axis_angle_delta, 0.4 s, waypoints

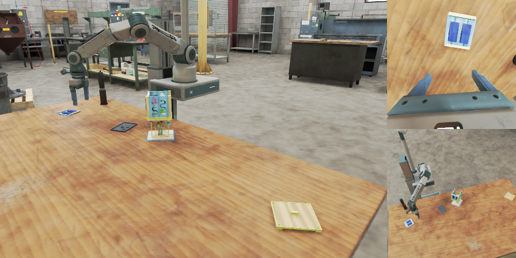R -152 -575 847, -4 -1 -100, -53 85 1, 100. Base. Camera 1284 -1251 1231, -63 69 -35, 74 68 0

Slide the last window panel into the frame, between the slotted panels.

position: -5.7 -1.1 -3.4; rotation: -0.08 0.04 -1.00 12.5
base: 0.0 0.0 0.0
